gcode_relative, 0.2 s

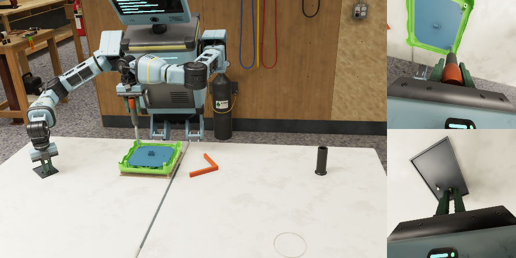R 492 -472 15, 0 1 -100, -63 78 0, 12. L 318 -100 236, 1 0 -100, 0 -100 0, 35. Base. Camera 1838 442 868, -89 -16 -42, -15 99 -7

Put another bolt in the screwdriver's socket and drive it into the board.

T1 G91 G1 X0.2 Y0.0 Z0.3 A0.0 B0.0 C0.0 S0.2
T2 G91 G1 X0.0 Y0.0 Z0.0 A0.0 B0.0 C0.0 S0.4
